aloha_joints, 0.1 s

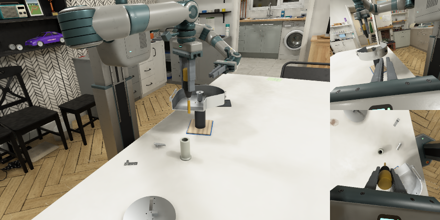R joints 96 46 -90 116 -85 91 10, 540 -219 286, 0 1 -100, -86 50 0, 36. L joints 52 67 -80 99 -18 63 -111, 458 219 201, -17 -97 -15, -99 17 0, 10. Torso joints 745. Base. Camera 925 -927 563, -52 74 -42, 83 55 -8
[0.904, 1.166, -1.402, 1.733, -0.319, 1.105, -1.934, 0.08, 1.676, 0.806, -1.579, 2.022, -1.478, 1.594, 0.175, 0.28, 0.745, 0.000, 0.000, 0.000]

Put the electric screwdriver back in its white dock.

[0.890, 1.155, -1.406, 1.715, -0.320, 1.109, -1.952, 0.08, 1.585, 0.902, -1.620, 2.019, -1.592, 1.530, 0.367, 0.00, 0.755, 0.000, 0.000, 0.000]
